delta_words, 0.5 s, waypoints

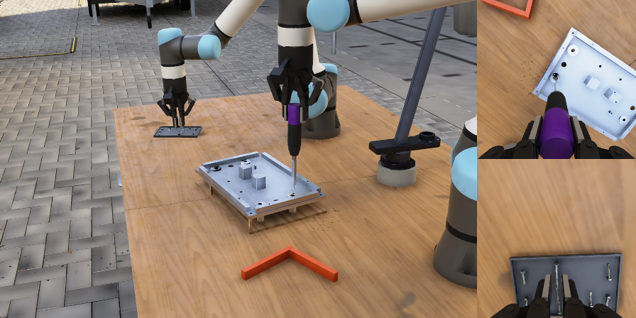R -218 581 1774, 3 100 0, -99 3 16, 11. L 113 381 1207, 0 100 0, -85 0 52, 31. Camera 1393, -1 38 93, 100 4 0

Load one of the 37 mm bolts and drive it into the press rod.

R down 10 ccw 1 L down 6 near 1 close 31
